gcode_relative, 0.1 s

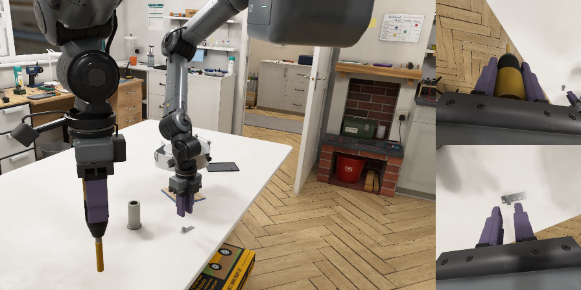R 223 -197 76, 0 0 -100, -76 -65 1, 22. L 381 290 363, -1 0 -100, 27 -96 0, 36. Base. Camera 263 802 652, -12 -94 -33, -99 11 6

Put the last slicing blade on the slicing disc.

T1 G91 G1 X0.1 Y1.1 Z-5.4 A0.0 B0.1 C0.4 S21.5
T2 G91 G1 X0.0 Y0.0 Z0.0 A0.0 B0.0 C0.0 S27.4
